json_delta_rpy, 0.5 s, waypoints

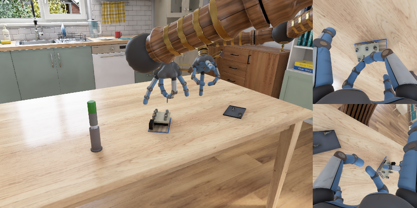R 654 -279 159, -50 49 -71, 69 72 1, 13, tips 0 -16 163, 146 0 158, 0 16 163, -145 0 158. L 720 -43 133, -1 0 -100, -96 29 1, 2, tips 0 10 162, 116 0 177, 0 -11 162, -116 0 177. Base. Camera 19 726 524, 66 -65 -38, -70 -71 0

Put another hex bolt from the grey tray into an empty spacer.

{"right": {"position": {"x": -35.4, "y": -33.8, "z": -26.5}, "rotation": {"roll": -11.0, "pitch": -10.8, "yaw": 41.6}, "thumb": {"thumb_x": 0.0, "thumb_y": 0.7, "thumb_z": 0.1}, "index": {"index_x": 0.5, "index_y": 0.0, "index_z": -0.1}, "middle": {"middle_x": 0.0, "middle_y": 0.1, "middle_z": -0.1}, "ring": {"ring_x": -0.9, "ring_y": 0.0, "ring_z": -0.8}}, "left": {"position": {"x": -5.4, "y": 9.5, "z": -25.6}, "rotation": {"roll": 0.3, "pitch": -0.1, "yaw": 7.2}, "grip": 0.00, "thumb": {"thumb_x": 0.0, "thumb_y": -4.0, "thumb_z": -3.0}, "index": {"index_x": 0.1, "index_y": 0.0, "index_z": -0.1}, "middle": {"middle_x": -0.2, "middle_y": 5.7, "middle_z": -3.8}, "ring": {"ring_x": 0.1, "ring_y": 0.0, "ring_z": 0.1}}, "base": {"forward": -0.1, "left": 0.1, "turn_left": 0.0}}
